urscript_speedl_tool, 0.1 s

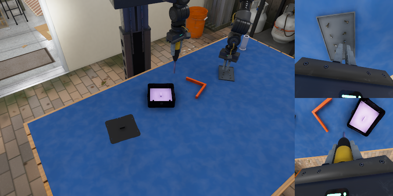R 140 625 991, 0 100 0, -77 0 -63, 36. L 486 837 1125, 0 100 0, -84 0 55, 9. Base. Camera 873, -1 70 72, 100 2 0

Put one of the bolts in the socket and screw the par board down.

speedl(in_tool([0.000, 0.000, 0.000, 0.00, 0.00, 0.00]), a=5) # right
rq_move(255) # right
speedl(in_tool([-0.002, 0.003, 0.045, 0.05, -0.08, 0.00]), a=5) # left
rq_move(226) # left
set_base([0.000, 0.000, 0.00])
